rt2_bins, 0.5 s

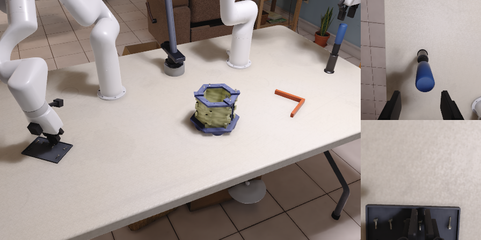R 311 -606 799, -16 15 -98, 66 75 0, 10. L 305 697 1045, 0 0 -100, 10 -99 0, 56. Camera 1307 -566 1572, -72 33 -62, 42 91 0

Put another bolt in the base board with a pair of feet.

0 127 127 124 128 128 128 226 128 128 128 128 128 128 96
